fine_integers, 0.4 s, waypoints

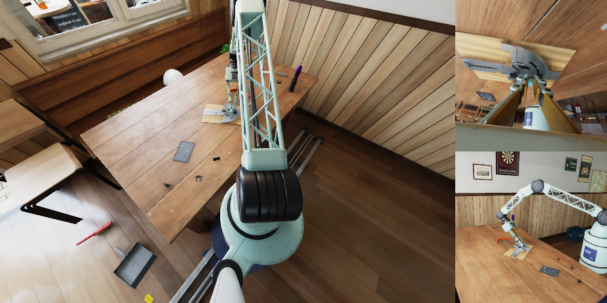R 557 -540 826, -36 53 -77, -82 -57 0, 13. Base. Head -50 57. Camera 25 156 1571, 35 -42 -84, -77 -64 0
55708,-54000,82569,-23795,12537,8602,1286,0,0,0,-8772,9979

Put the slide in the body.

55763,-53817,82227,-23737,12570,8648,0,-4,-2,0,-8772,9980
